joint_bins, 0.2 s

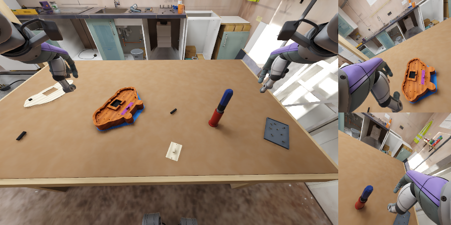R joints 97 67 -44 126 61 -102 65, 481 -293 1032, 0 0 -100, 94 -34 0, 20, tips 15 22 124, 15 72 125, 6 44 74, -10 40 66. L joints 112 71 -61 127 64 -97 69, 479 290 1033, 0 0 -100, -94 -35 0, 30, tips 16 -15 107, 16 -78 108, 6 -44 74, -10 -40 66. Torso joints 375. Base. Head 0 50. Camera 180 1 1250, 64 0 -76, 0 -100 0

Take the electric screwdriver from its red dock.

129 127 128 129 128 126 129 55 128 128 128 128 128 128 128 128 128 128 128 128 127 130 128 128 129 130 127 80 128 128 128 128 128 128 128 128 128 128 128 128 128 131 109 128 128 128
